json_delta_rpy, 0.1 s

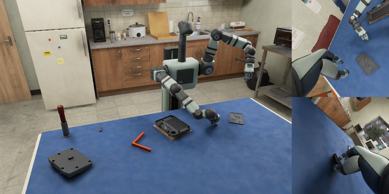R 499 62 775, -9 21 -97, -65 73 22, 6, tips 13 28 104, 13 57 105, 5 36 62, -8 34 55. L 411 332 1038, -1 0 -100, -87 49 1, 13, tips 13 -21 104, 13 -58 105, 6 -37 62, -8 -34 55. Base. Camera 1583 -696 1615, -87 22 -44, 26 96 -3

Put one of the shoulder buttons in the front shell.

{"right": {"grip": 0.04}}
